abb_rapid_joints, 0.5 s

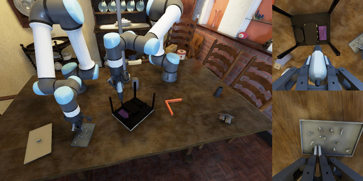R joints -6 10 133 143 92 97, 480 -339 788, -1 -3 -100, 97 -23 -1, 2. L joints 45 13 94 106 91 -105, 368 -73 980, -1 3 -100, 50 -87 -3, 32. Camera 957 -89 1446, -74 15 -66, 20 98 0
T_ROB_R: MoveAbsJ [-6.4,10.1,132.9,142.6,91.6,96.7], vmax, fine, tool0;
T_ROB_R: g_MoveTo 1.7;
T_ROB_L: MoveAbsJ [45.1,13.3,93.6,105.5,91.0,-104.8], vmax, fine, tool0;
T_ROB_L: g_MoveTo 32.3;

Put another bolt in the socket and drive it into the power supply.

T_ROB_R: MoveAbsJ [-6.4,8.0,132.2,139.9,91.6,96.7], vmax, fine, tool0;
T_ROB_R: g_MoveTo 0.5;
T_ROB_L: MoveAbsJ [45.2,13.4,94.1,106.2,91.1,-104.8], vmax, fine, tool0;
T_ROB_L: g_MoveTo 22.5;
